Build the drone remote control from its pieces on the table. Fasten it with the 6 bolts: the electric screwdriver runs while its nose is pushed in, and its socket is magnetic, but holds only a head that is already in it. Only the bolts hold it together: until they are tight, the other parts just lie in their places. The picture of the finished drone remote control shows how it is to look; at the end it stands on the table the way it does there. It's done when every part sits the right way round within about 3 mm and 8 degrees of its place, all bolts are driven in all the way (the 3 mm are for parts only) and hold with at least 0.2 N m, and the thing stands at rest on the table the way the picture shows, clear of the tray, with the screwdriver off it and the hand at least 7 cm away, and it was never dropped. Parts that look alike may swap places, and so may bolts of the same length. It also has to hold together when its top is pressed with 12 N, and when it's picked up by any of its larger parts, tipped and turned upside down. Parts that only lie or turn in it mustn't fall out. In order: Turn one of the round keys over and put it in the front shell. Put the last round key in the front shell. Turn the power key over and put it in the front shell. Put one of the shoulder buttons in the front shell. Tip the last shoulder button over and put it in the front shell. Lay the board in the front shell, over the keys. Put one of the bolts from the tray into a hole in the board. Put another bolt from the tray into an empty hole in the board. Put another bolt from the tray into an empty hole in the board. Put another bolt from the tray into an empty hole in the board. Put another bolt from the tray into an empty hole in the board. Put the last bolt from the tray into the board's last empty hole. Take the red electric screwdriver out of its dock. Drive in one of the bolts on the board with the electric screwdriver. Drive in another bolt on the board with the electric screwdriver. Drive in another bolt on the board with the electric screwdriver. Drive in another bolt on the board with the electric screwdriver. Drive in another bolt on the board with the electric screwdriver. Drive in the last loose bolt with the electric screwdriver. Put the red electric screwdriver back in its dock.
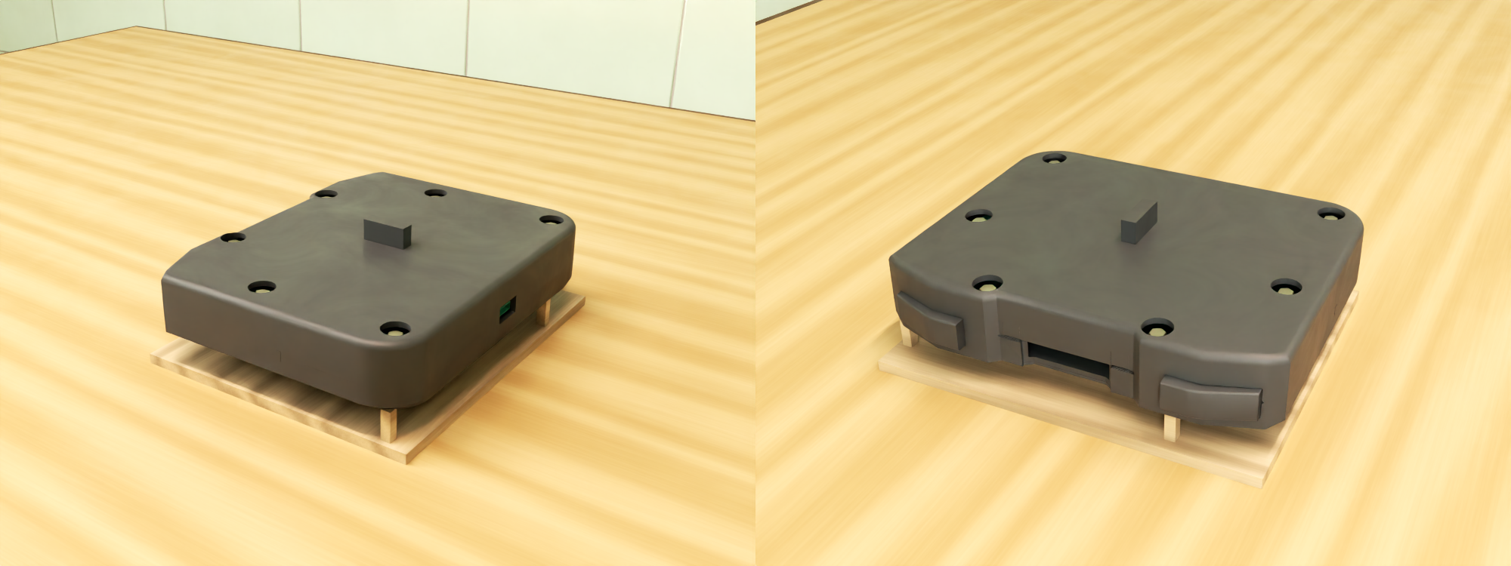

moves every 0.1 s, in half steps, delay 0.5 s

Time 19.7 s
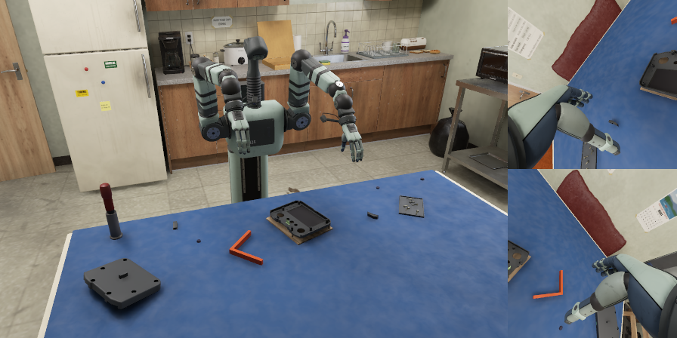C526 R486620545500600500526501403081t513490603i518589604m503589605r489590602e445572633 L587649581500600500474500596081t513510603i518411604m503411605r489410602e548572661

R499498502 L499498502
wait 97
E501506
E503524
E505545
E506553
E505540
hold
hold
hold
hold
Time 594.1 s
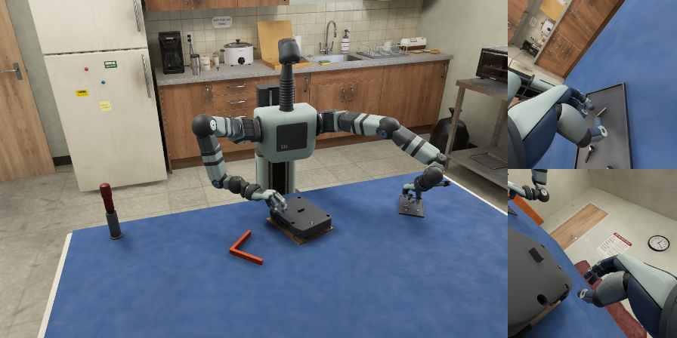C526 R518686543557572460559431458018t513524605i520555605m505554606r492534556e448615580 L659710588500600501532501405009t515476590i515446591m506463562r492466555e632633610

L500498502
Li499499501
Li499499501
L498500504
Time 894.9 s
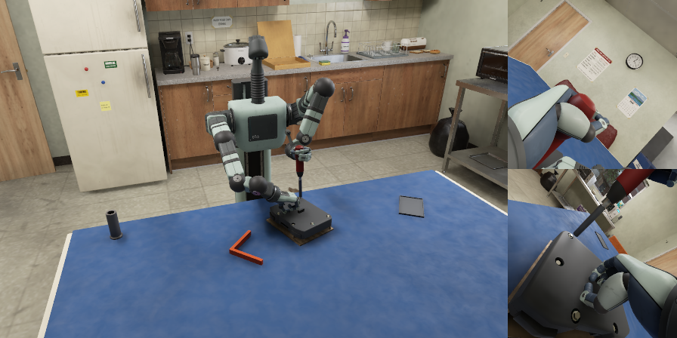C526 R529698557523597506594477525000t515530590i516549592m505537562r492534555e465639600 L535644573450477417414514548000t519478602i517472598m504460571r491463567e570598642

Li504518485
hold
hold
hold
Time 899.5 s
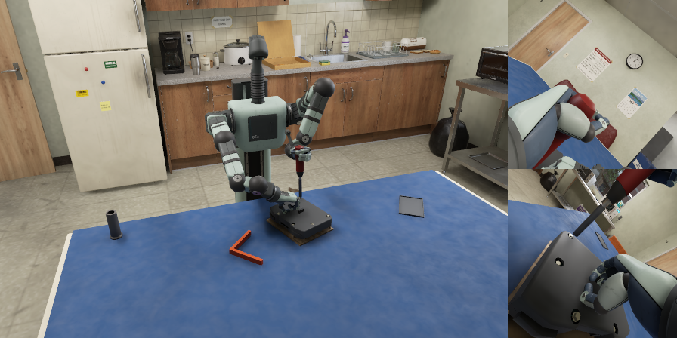C526 R530698557523597506594477525001t515530590i516549592m505537562r492534555e465639600 L535644573450477417414514548000t519477602i517471599m504460571r491463567e570598642

Li504518486
Rt500498501
hold
Lt497479494i505520483
hold
hold
Li504519485
hold
hold
Li505520483
Li505521483
Rt500499501
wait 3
Rt499498501
L498498502502500500500
L496500502504500500500
L498504502
L498506502
hold
L498502502
L500502502
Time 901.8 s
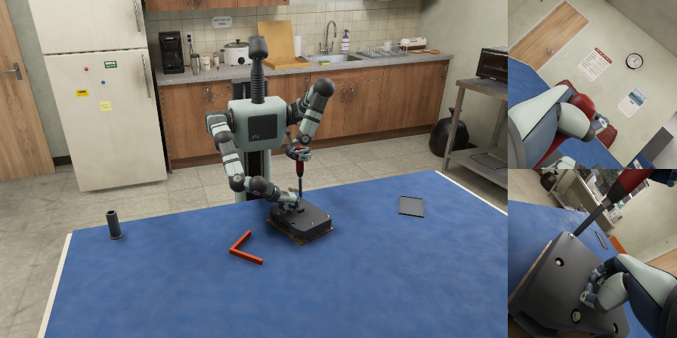C526 R529698557523597506594477525000t514530590i516549592m505537562r492534555e465639600 L535643573450477417414514548000t519477602i517471599m504460571r491463567e570599642

L500498502
hold
Rt500498501
hold
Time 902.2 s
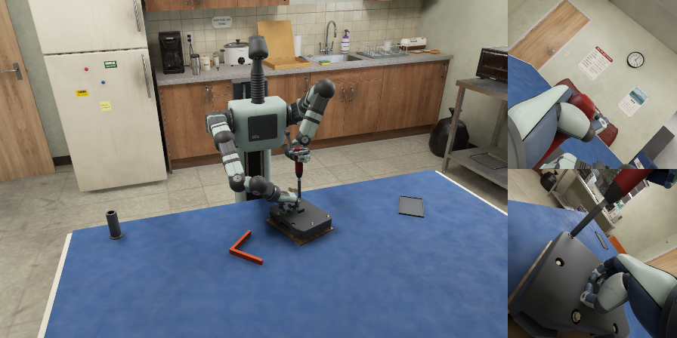C526 R529698557523597506594477525000t514530590i516549592m505537562r492534555e465639600 L534645573450478417414513549000t519477602i517472599m504460571r491463567e571599642

hold
hold
hold
hold
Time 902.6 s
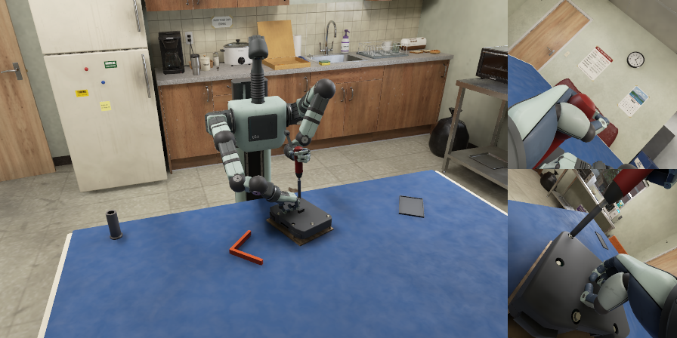C526 R529698557523597506594477525000t514530590i516549592m505537562r492534555e465639600 L534645573450478416414513549000t519477602i517472599m504460571r491463567e571600642

hold
hold
hold
Rt501499501
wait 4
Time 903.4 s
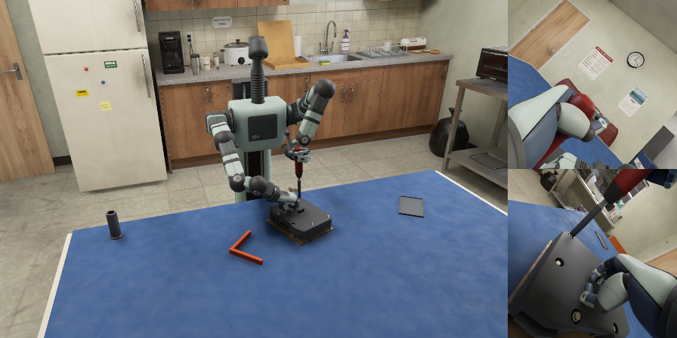C526 R529698557523597506594477525000t514530590i516549592m505537562r492534555e465639600 L534645573450478416414513549000t519477602i517472599m504460571r491463567e571600642

Rt500498501
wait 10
L500500502
L500504502
L500508502
L500510502
hold
R500504504
hold
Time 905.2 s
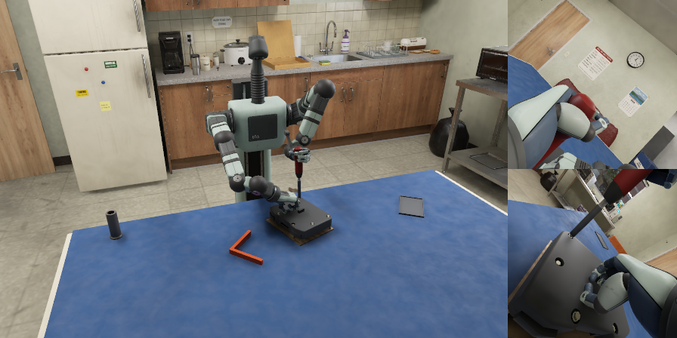C526 R529698557523597506594477525000t515530590i516549592m505537562r492534555e465639600 L534645573450477417414513549000t519477602i517472598m504460571r491463567e570600642

L502506502
Li505519485
hold
Li505519484
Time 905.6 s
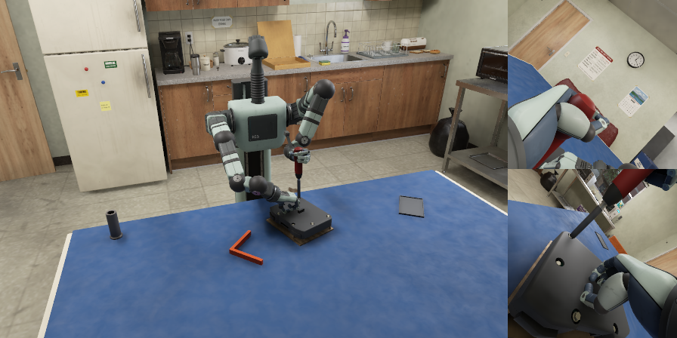C526 R529698557523597506594477525000t514530590i516549592m505537562r492534555e465639600 L534646573450478416413513548000t519478602i517472598m505460571r491464567e570600641

R498502504 Lt497480494i505521482
hold
L500504502i505520484
L500506502t497479494
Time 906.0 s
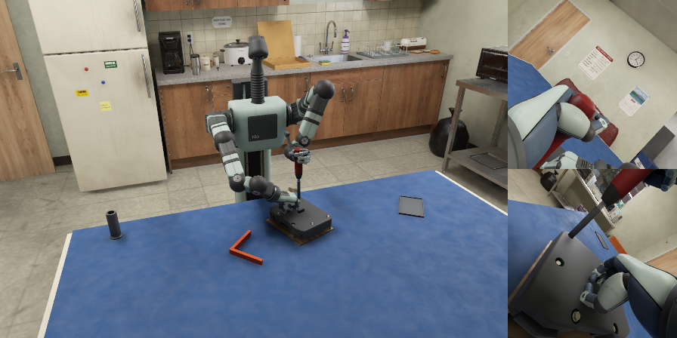C526 R529698557523597506594477525000t515530590i516549592m505537562r492534555e465639600 L534646573450478416414513549000t519477602i517471599m505460571r491464567e570600641

hold
Lt496480495i505521482
R500504504 L502506502i505522482
hold
L500508502t497479494i505520483
R500502504 Li505521482
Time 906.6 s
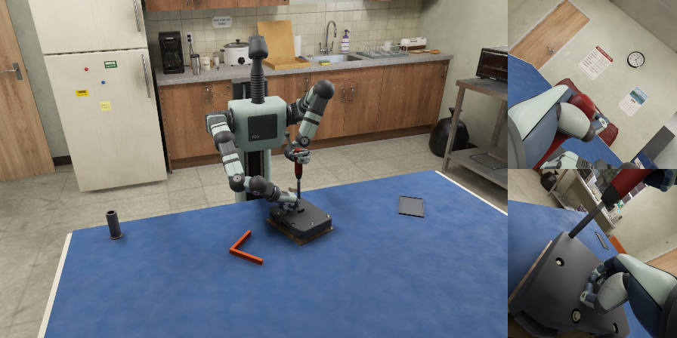C526 R529698557523597506594477525000t515530590i516549592m505537562r492534555e465639600 L534646573450478416413513549000t519477601i516471600m505460571r491464567e570600641

hold
Li505520483
hold
L502506502
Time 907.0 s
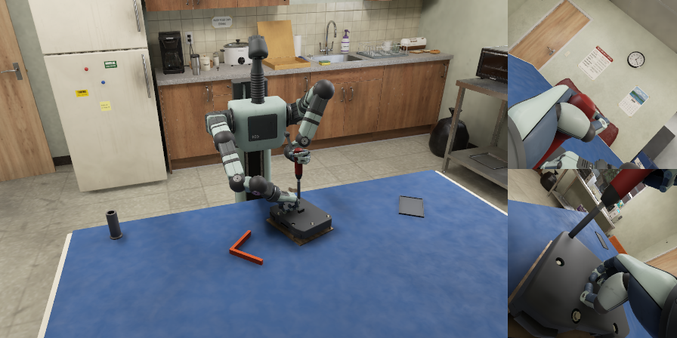C526 R529698557523597506594477525000t515530590i516549592m505537562r492534555e465639600 L534646573450478416413513549000t519478602i517471599m505460571r491464567e570600641

L502508502t496479494
hold
hold
hold
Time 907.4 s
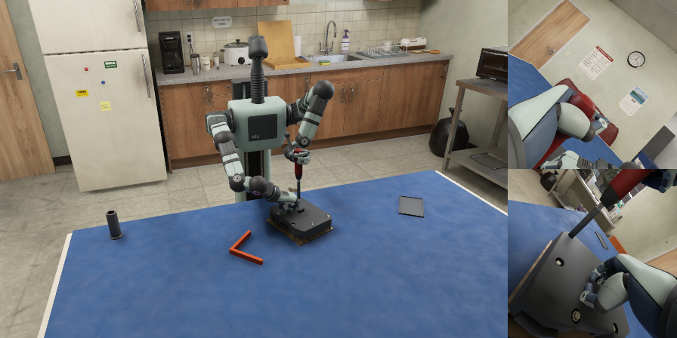C526 R529698557523597506594477525000t515530590i516549592m505537562r492534555e465639600 L534647573450478416413513549000t519478602i517472599m505460571r491464567e570601640

hold
L500506502
L500508502
hold
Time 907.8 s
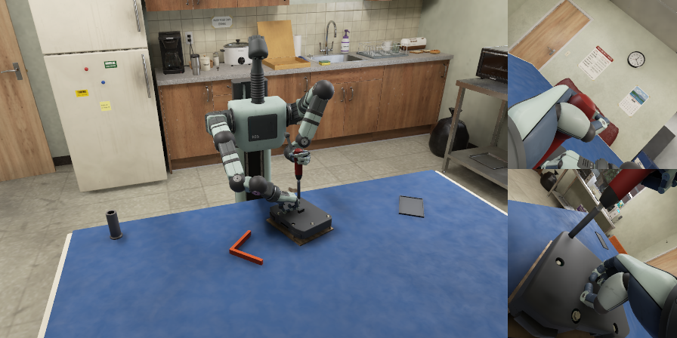C526 R529698557523597506594477525000t515530590i516549592m505537562r492534555e465639600 L534647573450478416413512549000t519478602i517472599m505460571r491464567e569601640

hold
R500504504
hold
R500502504
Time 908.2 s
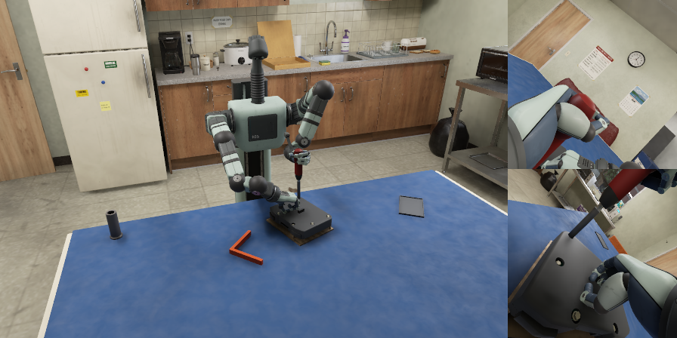C526 R529698557523597506594477525000t515530590i516549592m505537562r492534555e465639600 L534647573450478416413512549000t519478602i517472598m505460571r491464567e569601640

L502508502
hold
hold
hold
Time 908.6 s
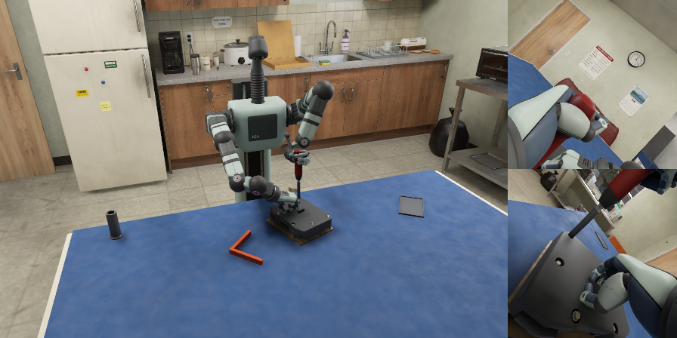C526 R529698557523597506594477525000t515530590i516549592m505537562r492534555e465639600 L534647573450478416413512549000t519478602i517472598m505460571r491464567e569601640

hold
hold
Rt500498501 L500508502
Li505519484
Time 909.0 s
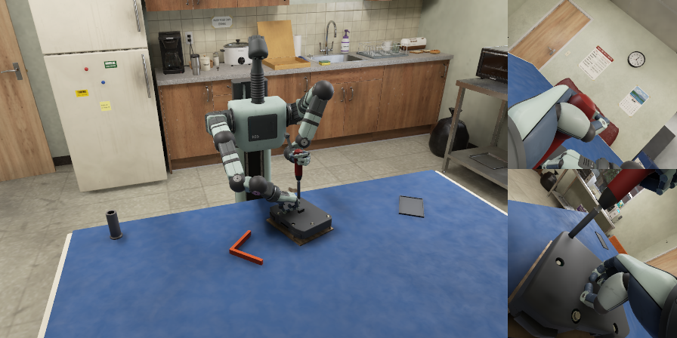C526 R529698557523597506594477525000t515530590i516549592m505537562r492534555e465639600 L534648573450478416413512548000t519478602i517472598m505460571r491464567e569601640

hold
hold
hold
Rt499498501
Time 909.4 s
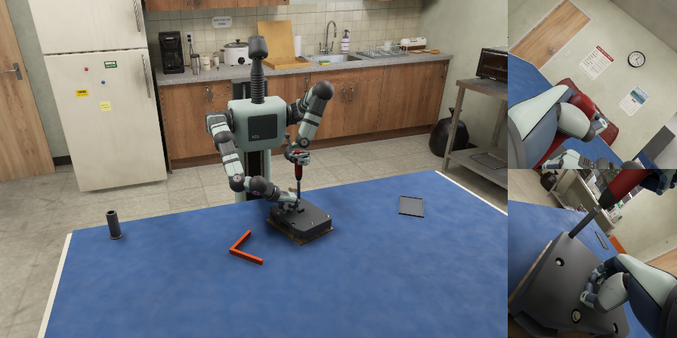C526 R529698557523597506594477525000t515530590i516549592m505537562r492534555e465639600 L534648573450478416413512548000t519478602i517472598m505460571r491464567e569601640

L500508504
hold
hold
hold
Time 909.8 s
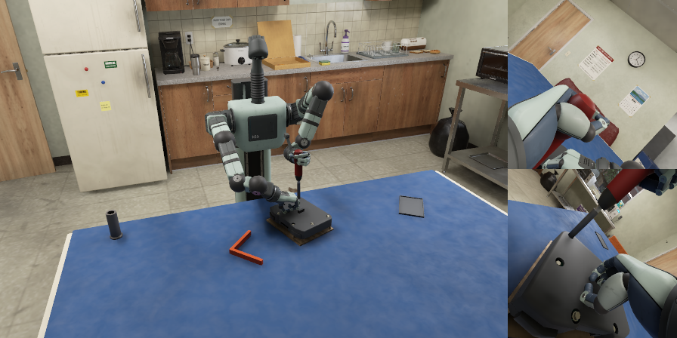C526 R529698557523597506594477525000t515530590i516549592m505537562r492534555e465639600 L534648573450478416413513548000t519478602i517472598m505460571r491464567e569601640

hold
hold
hold
Rt500498501 Li505520484
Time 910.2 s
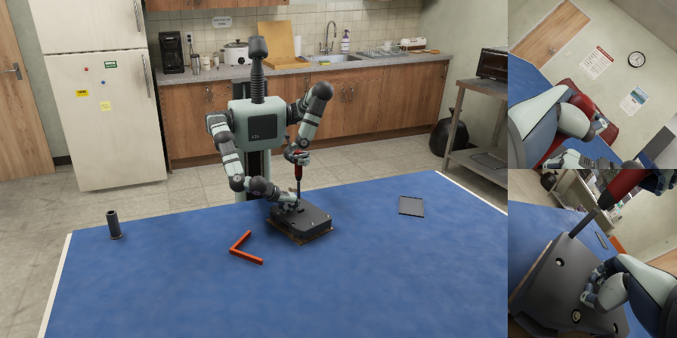C526 R529698557523597506594477525000t514530590i516549592m505537562r492534555e465639600 L534648573450478416413512548000t519478602i517472598m505460571r491464567e569601640

hold
Li505520483
L502506502i505522481
hold
Li505521482
Li505520483
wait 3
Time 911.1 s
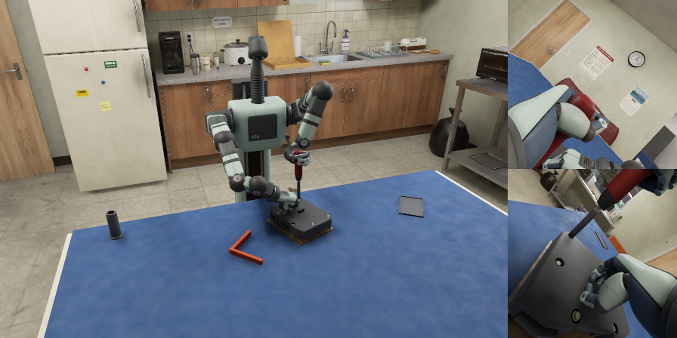C526 R529698557523597506594477525000t514530590i516549592m505537562r492534555e465639600 L534648573450478416413512548000t519478602i517472599m505460571r491464567e569601640

hold
hold
hold
hold
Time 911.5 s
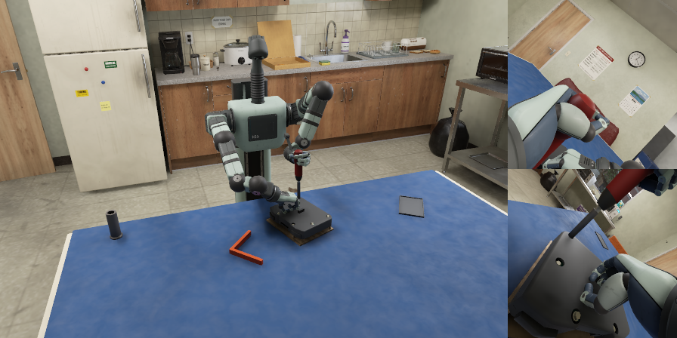C526 R529698557523597506594477525000t514530590i516549592m505537562r492534555e465639600 L534648573450478416413512548000t519478602i517472599m505460571r491464567e569601640

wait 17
Rt501498501
hold
hold
Rt500498501
hold
hold
Li505519484
L500498502
L500486504
L502478504
L502470502
L502466504i505520483
L504462504500502502500
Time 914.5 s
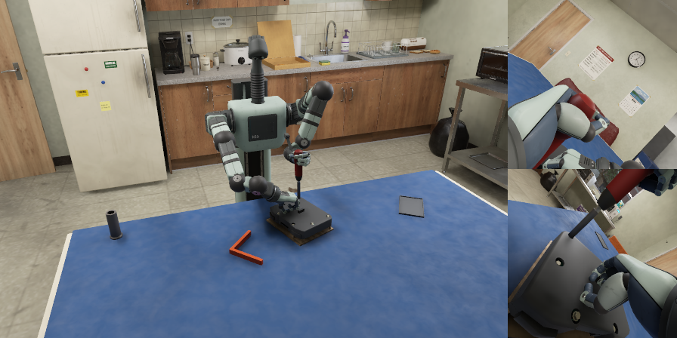C526 R529698557523597506594477525000t515530590i516549592m505537562r492534555e465639600 L534648573450478416413512548000t519478602i517472598m505460571r491464567e569601640

R499492506 L504466502
R499476506 L500472502
R500470502500508500500t499500500 L500482502
R498476500500518500500t500501500 L500492504
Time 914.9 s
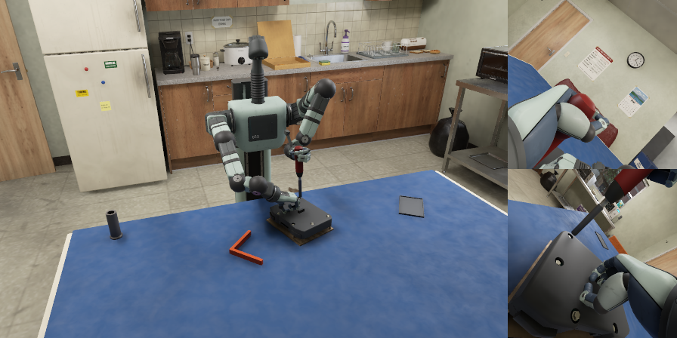C526 R530698557523597506594477525000t515530590i516549592m505537562r492534555e465639600 L534643573450477416413513548000t519478602i517472598m504460571r491464567e571599642

R500484498500526500500
R499490494500532500500
R499494492500536500500
R499496492498536500500
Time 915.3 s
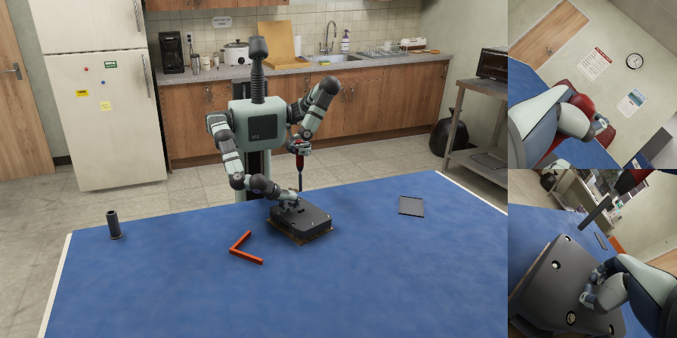C526 R530695557523597506594477524002t515528591i516549592m505537562r492534555e465637600 L535637573450477417414512549000t519478602i517472599m504460571r491464567e577597646

R499496492498534500500
R499496492500534500500
R499498490500536500500
R499498490500536500500
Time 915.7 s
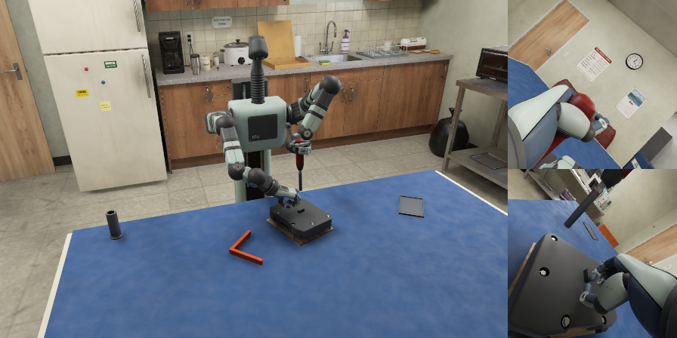C526 R530692555523597501597477504001t515529591i516549592m505537562r492534555e467624603 L535637573449477417414512549000t519478602i517472599m504460571r491464567e577597646

R499496492498534500500
R501496490498534500500 Li505520484
R501498490500534500500
R501498490500534500500 Lt497479494i505520483
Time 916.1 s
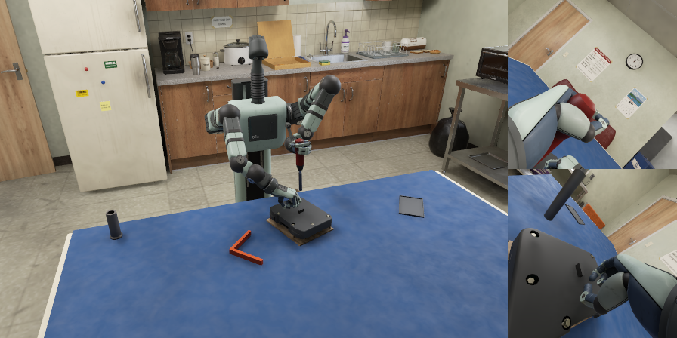C526 R530691553523597495595476478001t515529591i516549592m505537562r492534555e470614607 L535637573449477417414512549000t519478602i517472598m504460571r491464567e577597646

R499498486498534500500 L500498502i505522481
R500502484500532500500
R499506486500524500500 Li505521482
R499510490498514500500 Li505520483
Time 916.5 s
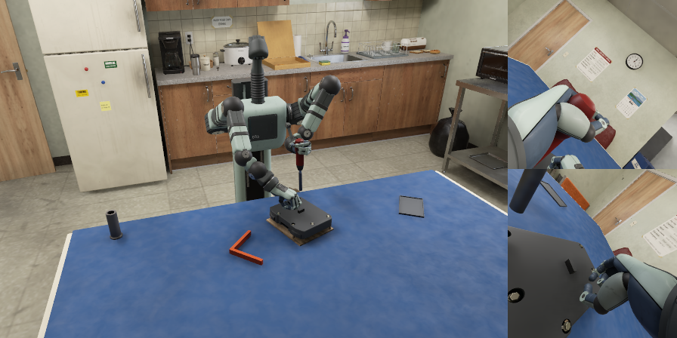C526 R530691550521597489585476453001t515529591i516549592m505537562r492534555e474607612 L535637573449477417414512549000t519478602i517471599m504460571r491464567e577597646

R499508494500506500500
hold
hold
hold
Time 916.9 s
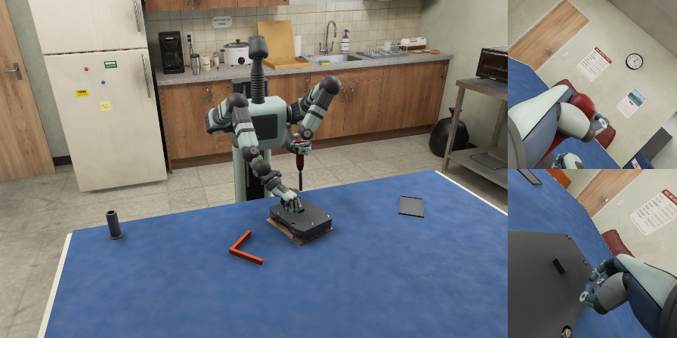C526 R530692546518597484571476434001t515529591i516549592m505537562r492534555e479605615 L535637573449477417414512549000t519478602i517472599m504460571r491464567e577597646

hold
hold
hold
R500500504 L500498500
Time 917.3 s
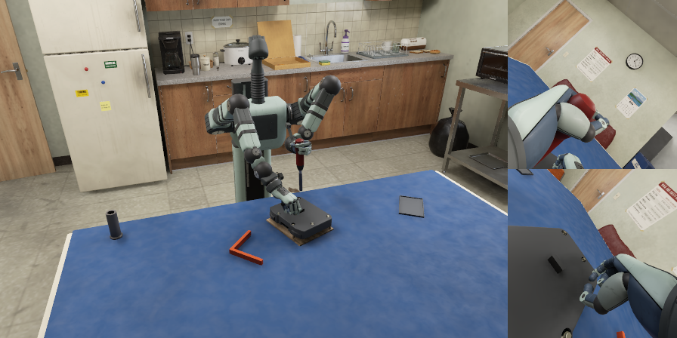C526 R529693544517597483568476431001t515529591i516549592m505537562r492534555e480606615 L535637573449477417414512549000t519478602i517472599m504460571r491464567e577597646

R500506504 L507500491
R502512502498500502500 L514502477502498500500
R502512502 L526504462
R500510502 L535504449
L540504442
L540504438
L542502436
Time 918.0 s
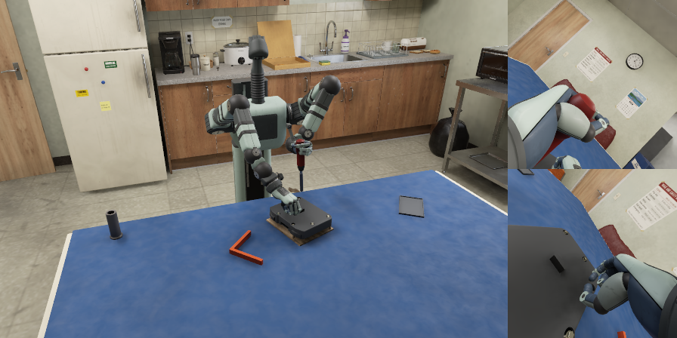C526 R529694545517597483568476431001t515529591i516549592m505537562r492534555e480606615 L536637571450477417414512549000t519478602i517472599m504460571r491464567e577597646

L544502438
L544502440
L540502442
L531504453
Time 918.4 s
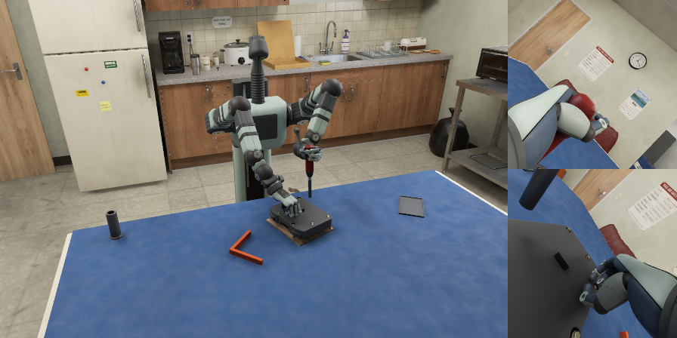C526 R530696544516597482569476431001t515529591i516549592m505537562r492534555e481608614 L544638559450477416413511549000t519478602i517472598m504460571r491464567e578600644

L521506468t498479494
L510508483
L502512496i505520484
L500508502
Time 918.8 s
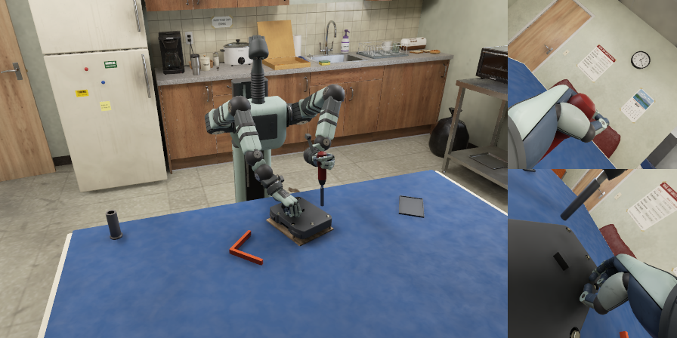C526 R530696544516597482569476431001t515529591i516549592m505537562r492534555e481608615 L553639544450477417413511549000t519478602i517472598m504460571r491464567e580605641

hold
L498498504i505522481
Lt497480495
hold
